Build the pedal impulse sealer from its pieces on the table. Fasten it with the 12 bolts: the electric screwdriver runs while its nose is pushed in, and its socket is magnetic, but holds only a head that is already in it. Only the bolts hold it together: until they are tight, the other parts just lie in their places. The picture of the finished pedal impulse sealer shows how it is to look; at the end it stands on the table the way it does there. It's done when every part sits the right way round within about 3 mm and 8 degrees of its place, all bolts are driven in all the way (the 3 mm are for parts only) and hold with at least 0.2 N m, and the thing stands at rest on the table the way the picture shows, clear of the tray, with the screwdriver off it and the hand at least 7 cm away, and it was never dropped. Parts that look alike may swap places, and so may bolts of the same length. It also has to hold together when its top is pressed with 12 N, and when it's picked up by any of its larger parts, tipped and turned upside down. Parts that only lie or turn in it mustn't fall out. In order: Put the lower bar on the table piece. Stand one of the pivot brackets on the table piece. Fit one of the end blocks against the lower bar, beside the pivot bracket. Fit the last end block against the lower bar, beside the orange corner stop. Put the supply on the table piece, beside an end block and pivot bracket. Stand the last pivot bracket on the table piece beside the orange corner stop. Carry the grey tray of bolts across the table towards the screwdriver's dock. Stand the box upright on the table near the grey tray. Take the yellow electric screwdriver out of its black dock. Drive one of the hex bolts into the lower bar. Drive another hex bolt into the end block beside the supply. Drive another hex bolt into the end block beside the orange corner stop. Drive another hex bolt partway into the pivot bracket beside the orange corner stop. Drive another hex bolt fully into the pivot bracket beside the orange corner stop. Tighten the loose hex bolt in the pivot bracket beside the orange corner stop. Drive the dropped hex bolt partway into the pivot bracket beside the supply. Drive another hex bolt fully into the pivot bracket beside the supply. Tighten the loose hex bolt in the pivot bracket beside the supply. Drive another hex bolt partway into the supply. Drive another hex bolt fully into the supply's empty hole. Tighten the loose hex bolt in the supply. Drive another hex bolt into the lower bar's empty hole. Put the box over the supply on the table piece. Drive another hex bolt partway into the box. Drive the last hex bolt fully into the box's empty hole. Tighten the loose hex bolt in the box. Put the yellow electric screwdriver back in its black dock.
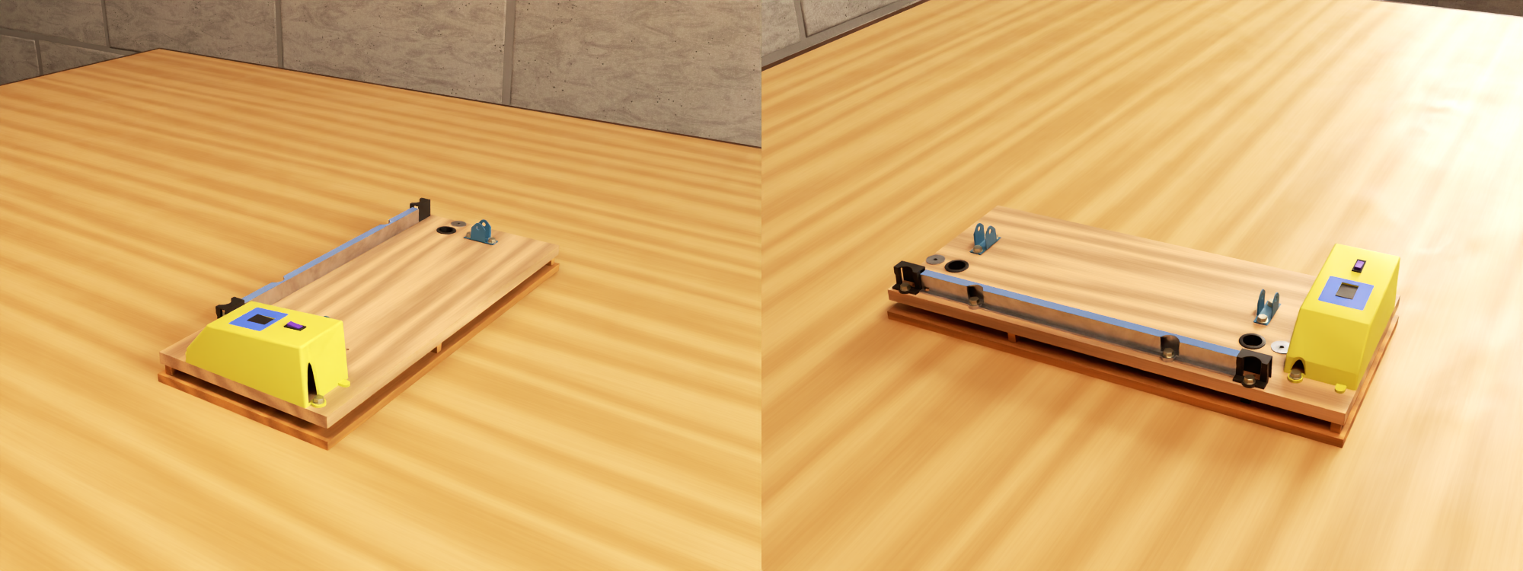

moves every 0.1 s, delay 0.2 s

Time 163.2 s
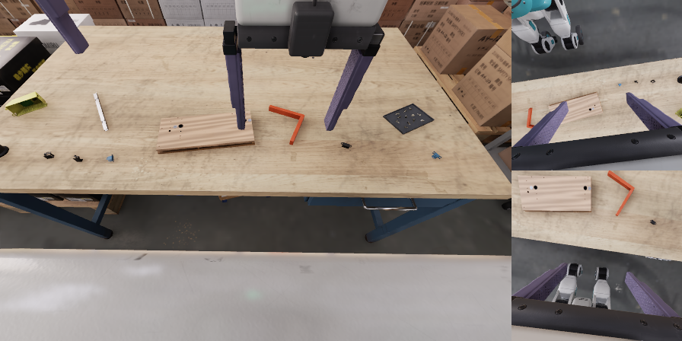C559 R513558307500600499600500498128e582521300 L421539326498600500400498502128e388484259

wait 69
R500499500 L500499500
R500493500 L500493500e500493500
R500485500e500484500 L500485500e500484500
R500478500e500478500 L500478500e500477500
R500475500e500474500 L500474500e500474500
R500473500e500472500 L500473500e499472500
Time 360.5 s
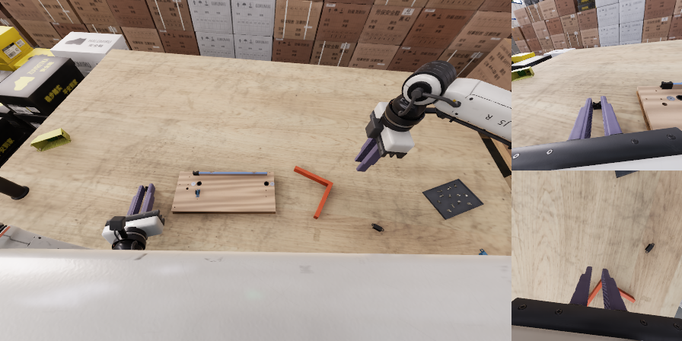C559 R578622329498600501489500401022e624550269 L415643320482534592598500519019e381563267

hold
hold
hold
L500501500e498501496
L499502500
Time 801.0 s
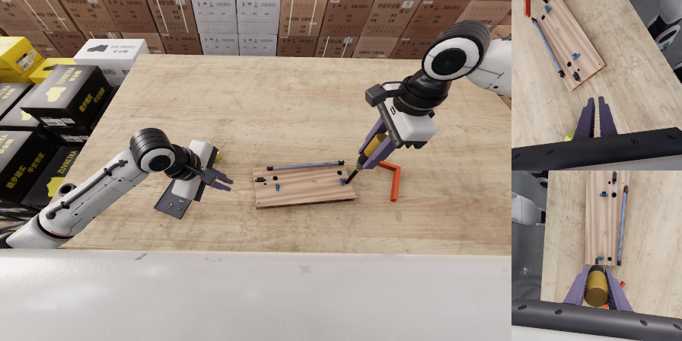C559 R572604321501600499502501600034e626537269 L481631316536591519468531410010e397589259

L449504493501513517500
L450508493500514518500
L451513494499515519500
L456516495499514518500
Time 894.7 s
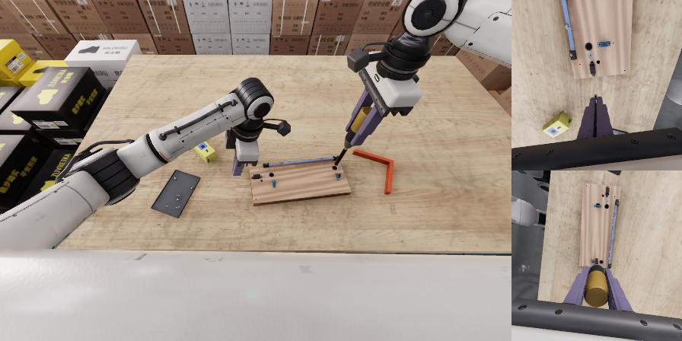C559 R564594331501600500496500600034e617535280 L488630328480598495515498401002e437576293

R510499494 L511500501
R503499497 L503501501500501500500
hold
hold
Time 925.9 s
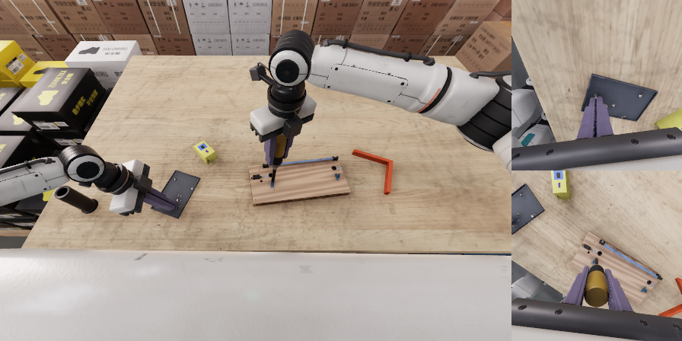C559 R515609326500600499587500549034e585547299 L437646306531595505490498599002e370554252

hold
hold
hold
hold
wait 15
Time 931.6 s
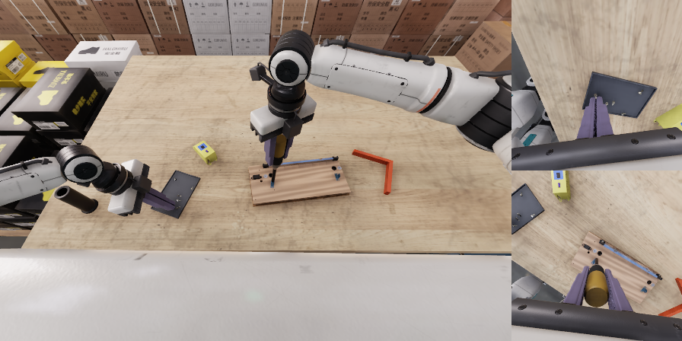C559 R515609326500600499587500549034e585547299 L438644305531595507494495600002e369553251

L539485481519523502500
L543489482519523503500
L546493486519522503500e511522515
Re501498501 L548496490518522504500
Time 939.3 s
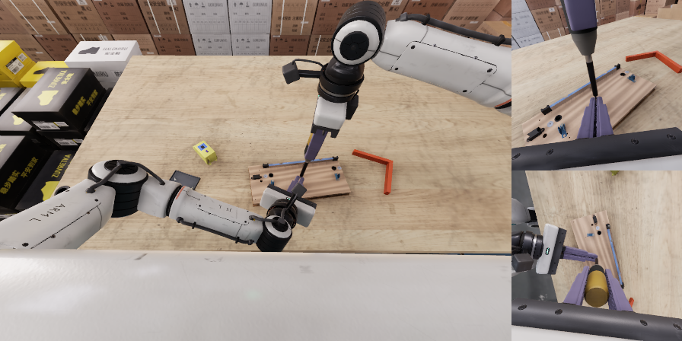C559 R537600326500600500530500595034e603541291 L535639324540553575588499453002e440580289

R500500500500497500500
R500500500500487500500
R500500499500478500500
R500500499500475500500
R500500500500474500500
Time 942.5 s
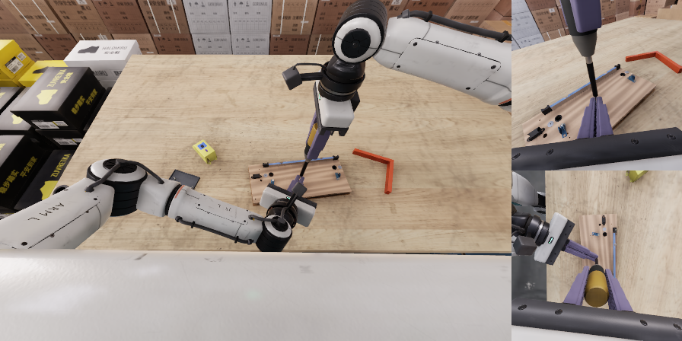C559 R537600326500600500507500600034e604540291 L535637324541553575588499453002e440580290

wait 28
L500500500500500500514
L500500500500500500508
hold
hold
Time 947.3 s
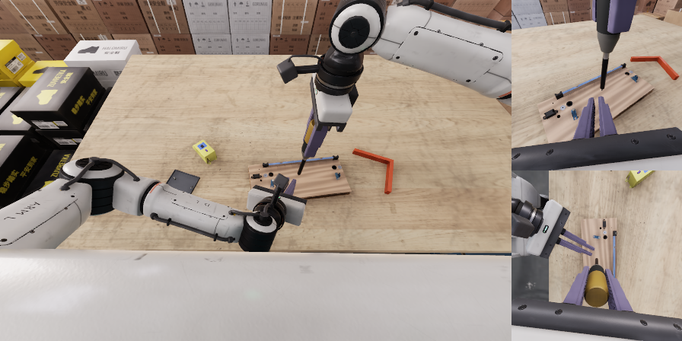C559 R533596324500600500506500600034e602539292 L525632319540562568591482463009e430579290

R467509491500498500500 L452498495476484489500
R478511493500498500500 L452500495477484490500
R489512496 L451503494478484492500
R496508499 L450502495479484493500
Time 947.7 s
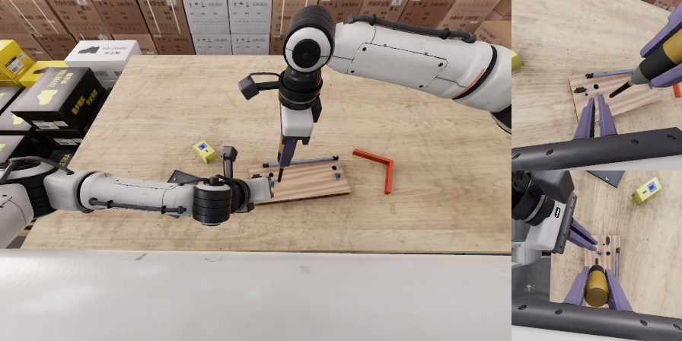C559 R518601320501600500503500600034e591540298 L504630316538577551590457497009e408574286

R500504500 L450502495479484494500
L450502496479483495500
L450502496479482497500
R500499500 L450503495478481498500
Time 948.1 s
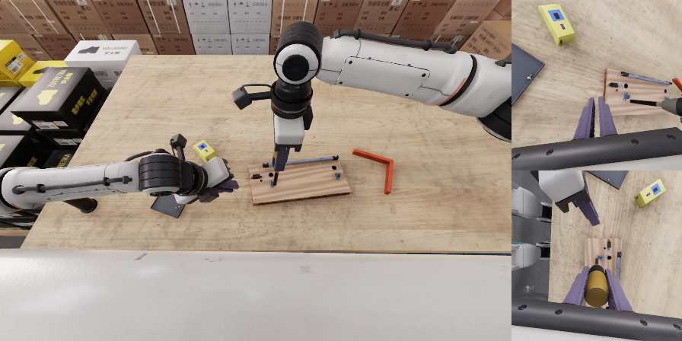C559 R516604320501600500502500600034e588542298 L482631314536587533581453534009e389565276

L450505494477481498500
L452509493477479500500
L455513493476478501500
L462517494478480502500
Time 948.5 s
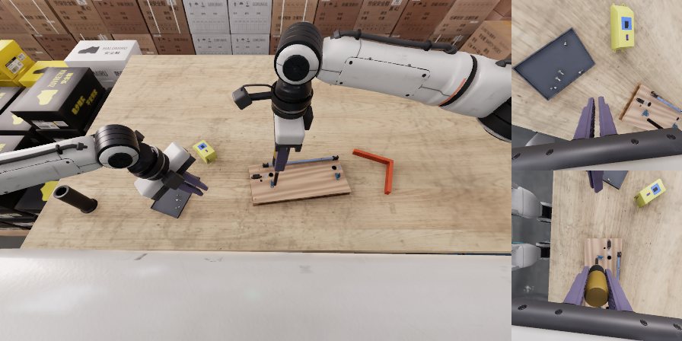C559 R516604320500600500502500600034e588542298 L460632313533594513564468570009e377556267

L472520495482484502500
L483518496488489502500
L491512498494494502500
L496506500498498501500
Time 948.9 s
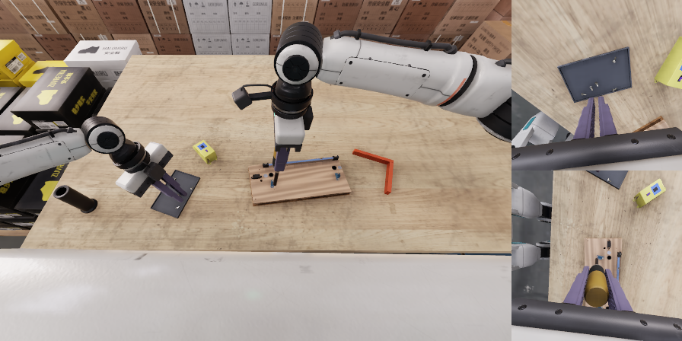C559 R516604320501600500502500600034e588542298 L445640310530595492541494591009e376555264

L499503500
hold
hold
hold
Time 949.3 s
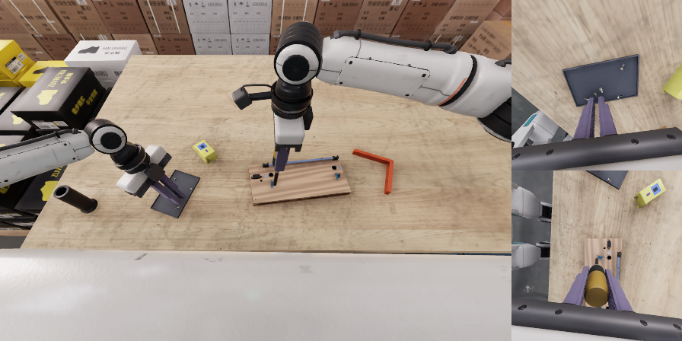C559 R516604320501600500502500600034e588542298 L443643310529595490538498593009e377556265

hold
hold
hold
hold
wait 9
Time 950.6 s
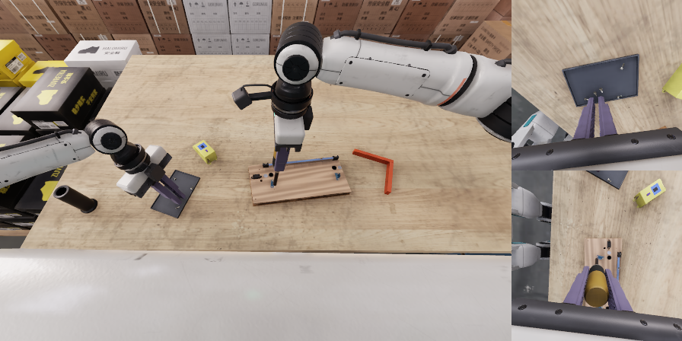C559 R516604320501600500502500600034e588542298 L444643310529595490538498592009e377556265

hold
hold
hold
hold
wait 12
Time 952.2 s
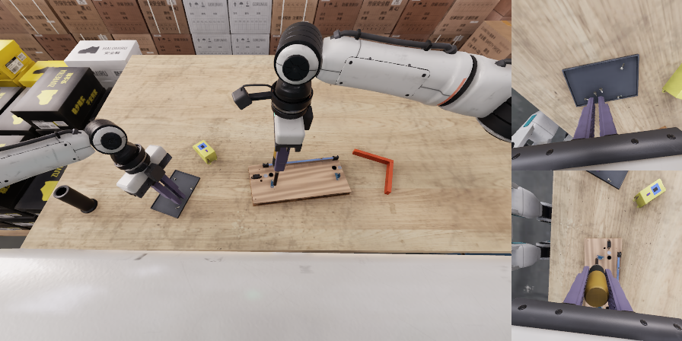C559 R516604320501600500502500600034e588542298 L444643310529595490538498592009e377556265

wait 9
R499499500
R498500500 L500502500
R497502501 L500505500
R496503501 L500507499
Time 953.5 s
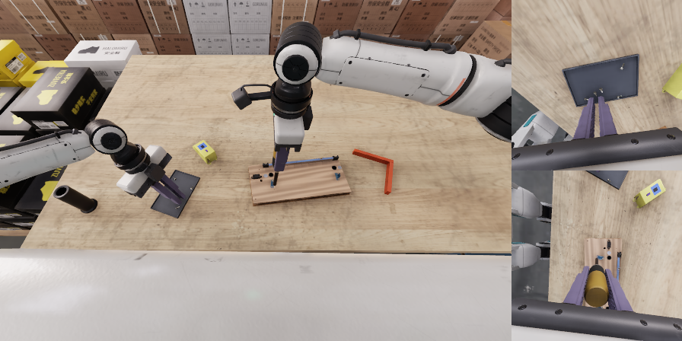C559 R516604320501600500502500600034e588542298 L444643310529595490538498592009e377556265

R497503501 L500507499
R498503501 L500505500
R499503500 L500503500e501498503
R500503500
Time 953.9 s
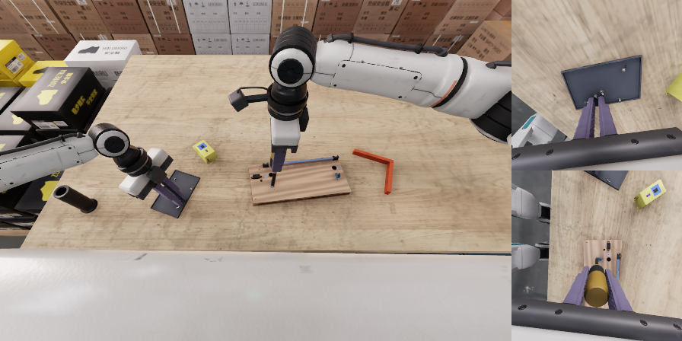C559 R515606320501600500502500600034e587543299 L444646310529595490538498592009e377557265

hold
R502500500
hold
R502500500
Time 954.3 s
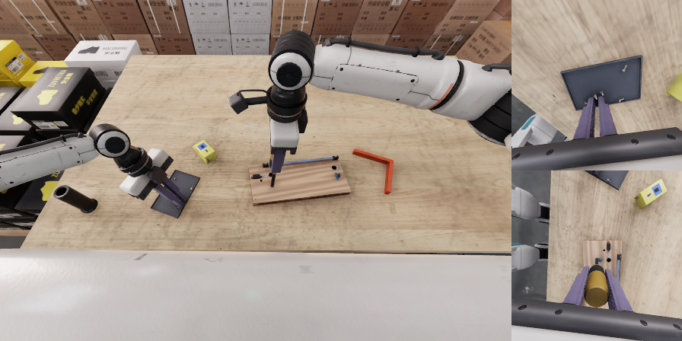C559 R515607321500600500502500600034e587543299 L444646310529595490538498592009e377557266

R502500500
R503500500
hold
R501501500
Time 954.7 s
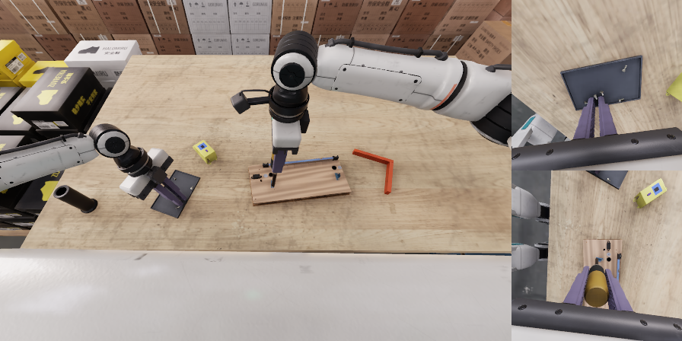C559 R516607321500600500502500600034e587544299 L444646310529595490538498592009e377557266

hold
hold
hold
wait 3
L500501500500500500497
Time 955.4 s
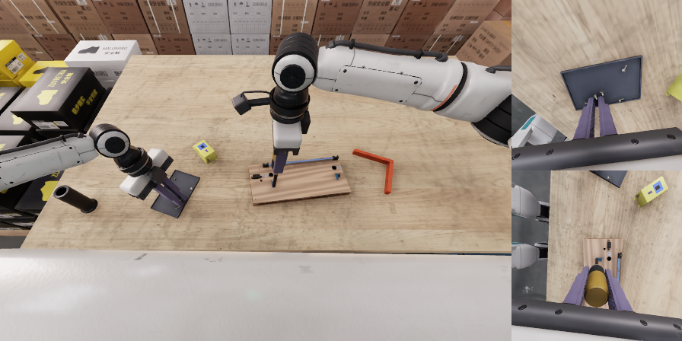C559 R516608320501600500502500600034e588544298 L443646310529595490538498592009e377557266

R500500500
R501501500
R501501501 L501501500500500500504
R500500501 L501501500500500500504
R498500500 L501501499500500500504
R498500499
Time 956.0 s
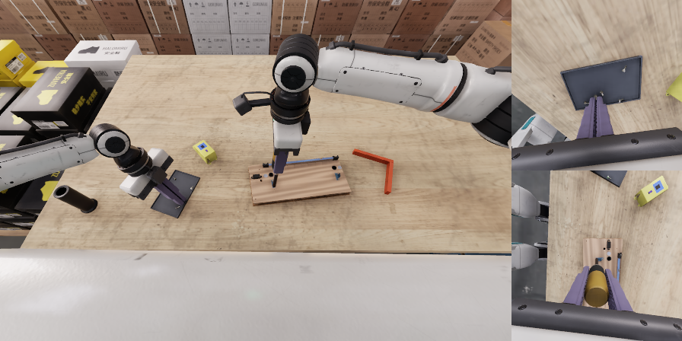C559 R516608321500600500502500600034e588544298 L444646310529595490538498593002e377557266

R500500498 L500501500
R501500498
R502500500
R502500501
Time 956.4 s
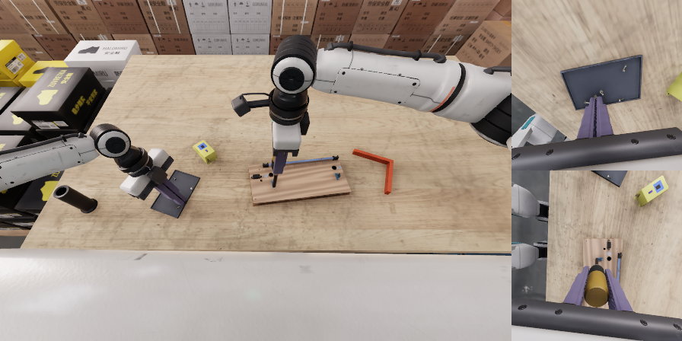C559 R516608320501600501502499600034e588544298 L444646310529595490538498592002e377557266

R500500502
hold
R499500500
hold
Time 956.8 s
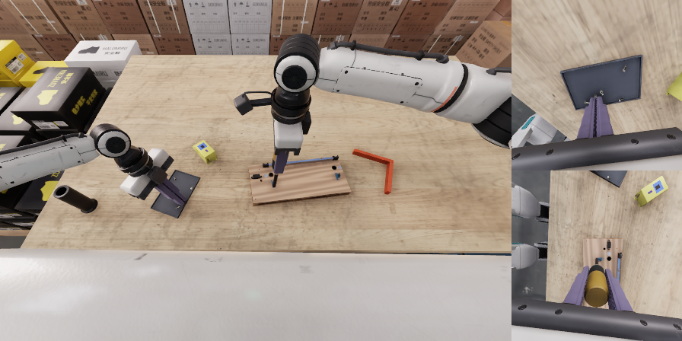C559 R516608321500600500502500600034e588544298 L444646310529595490538498593002e377557266

R500500499
hold
hold
R500500500
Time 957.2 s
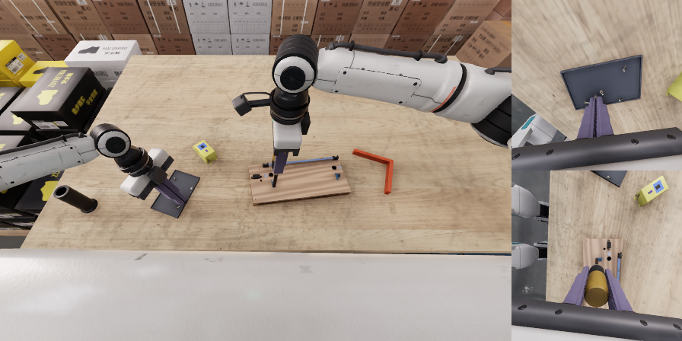C559 R516608321501600500502500600034e588544298 L444646310529595490538498593002e377557266

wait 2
R500503500
R500505500
hold
R500504500
hold
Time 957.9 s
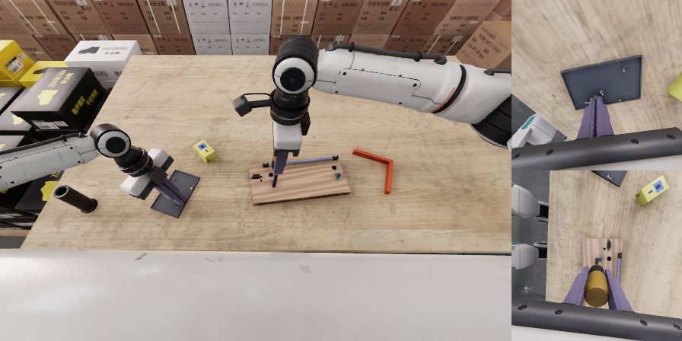C559 R516609321500600500502500600034e588544298 L444646310529595490538498593002e377557266

hold
hold
hold
hold
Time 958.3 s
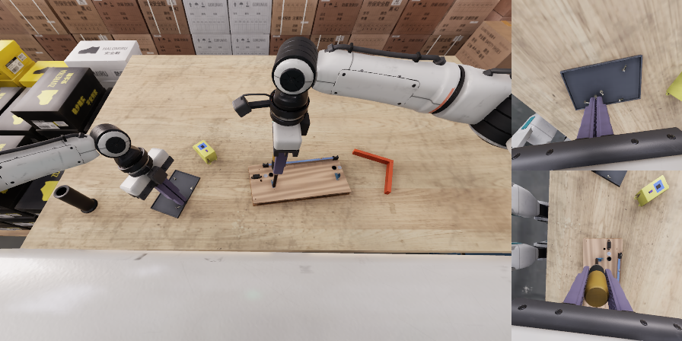C559 R516609321501600500502500600034e588545298 L444646310529595490538498593002e377557266

R500504500
hold
R500503500
R500500500
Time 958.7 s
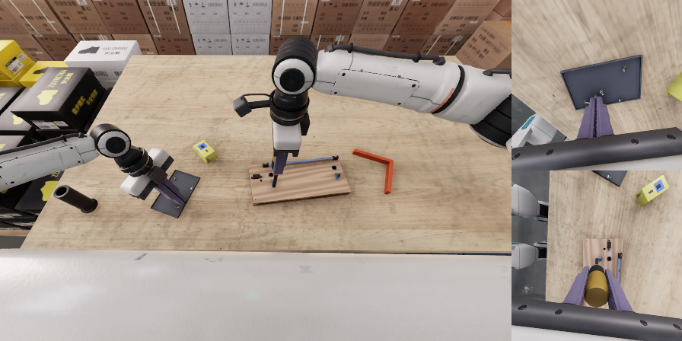C559 R516609321501600500502500600034e588545298 L444646310529595490538498592002e377557266

R500498500
hold
hold
hold
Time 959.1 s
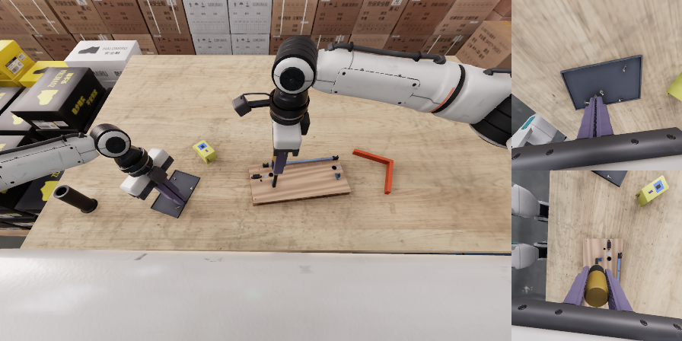C559 R516608321501600500502500600034e588544298 L444646310529595490538498592002e377557266

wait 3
R500503500
R500506500
R500506500
hold
R500504500
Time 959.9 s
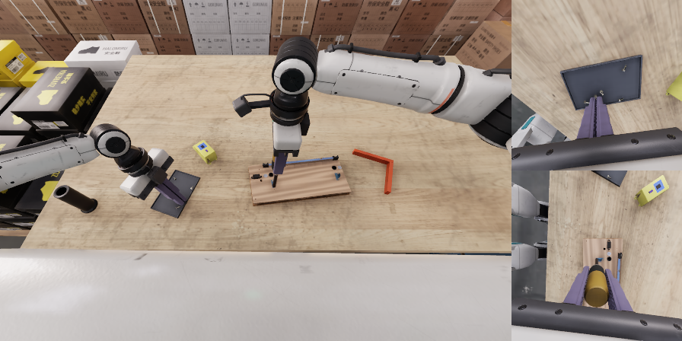C559 R516609321501600500502500600034e588545298 L444646310529595490538498593002e377557266

hold
hold
R500504500
hold
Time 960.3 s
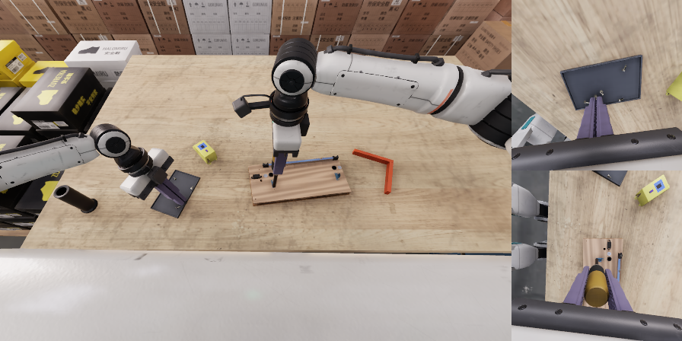C559 R516609321501600500502500600034e588545298 L444646310529595490538498593002e377557266

hold
R500504500
hold
hold
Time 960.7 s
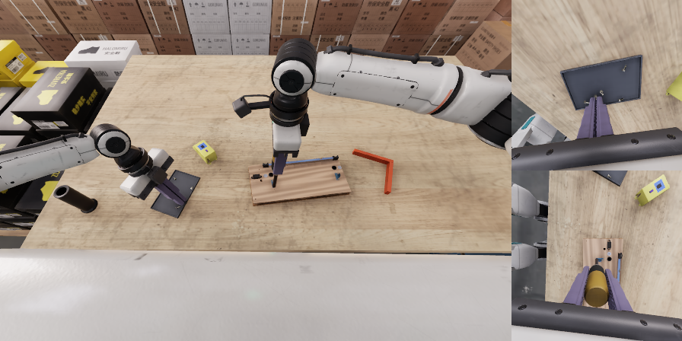C559 R516609321501600500502500600034e588545298 L444646310529595490538498592002e377557266

R500504500
hold
R500504500
hold
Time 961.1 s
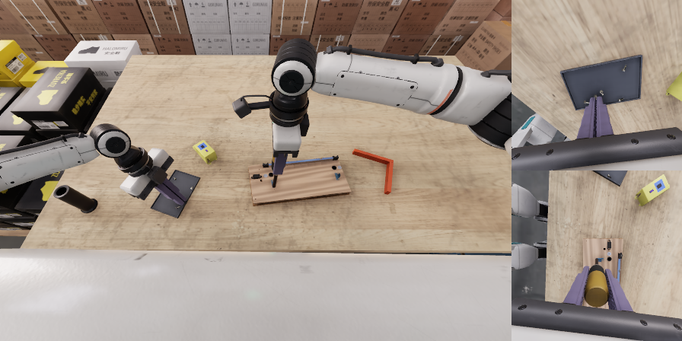C559 R516610321501600500502500600034e588545298 L444646310529595490538498592002e377557266

R500505500
hold
hold
hold
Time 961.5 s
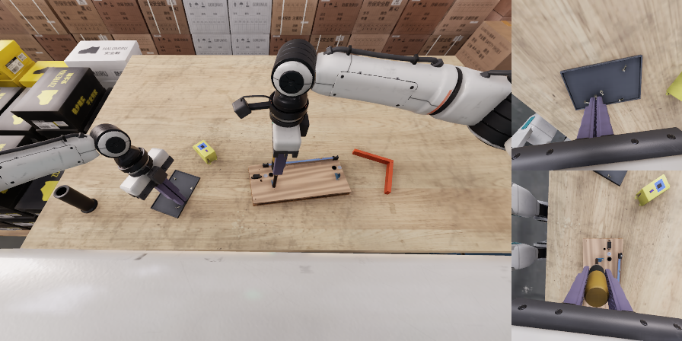C559 R516610321501600500502500600034e588545298 L444646310529595490538498592002e377557266

R500503500
R500501500
R500498500
R501498500
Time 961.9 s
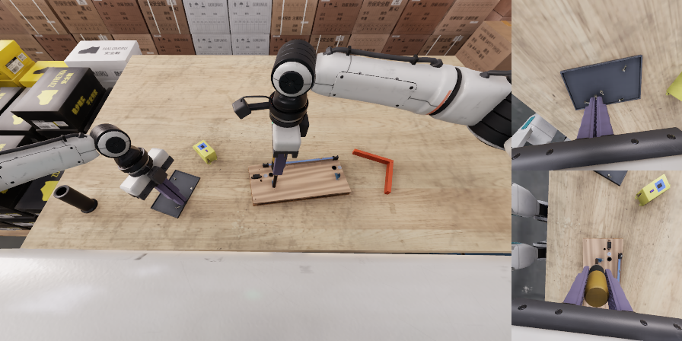C559 R516610321501600500502500600034e588545298 L444646310529595490538498592002e377557266

hold
R500500500
hold
hold
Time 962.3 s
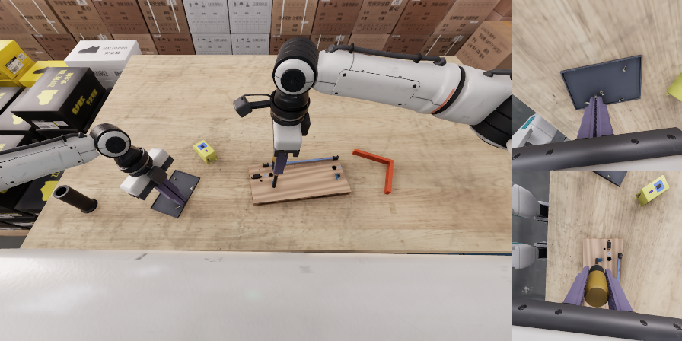C559 R516609321500600500502500600034e588545298 L444646310529595490538498592002e377557266

hold
hold
hold
hold
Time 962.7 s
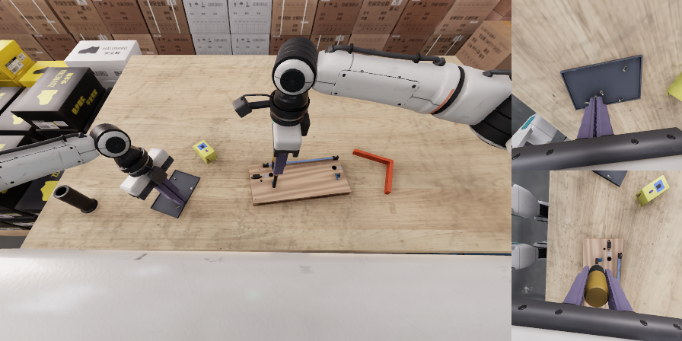C559 R516609321500600500502500600034e588545298 L444646310529595490538498592002e377557266

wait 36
L500499500
L501495499501501500500
L506489494504504499500
L512484488509508498500
